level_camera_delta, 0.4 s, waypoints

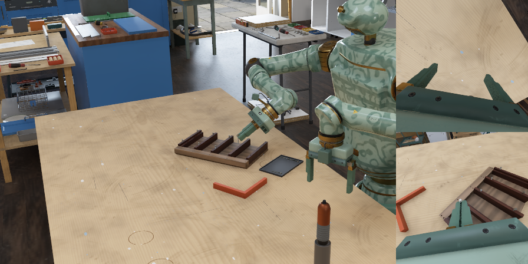R 117 737 1747, -80 58 -18, -29 -11 95, 2. L 329 696 1282, 0 100 0, 76 0 -65, 110. Base. Camera 1598, -2 38 93, 100 6 0

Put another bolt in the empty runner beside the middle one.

R480527510487505501498 L500500500500500500501 B500500500
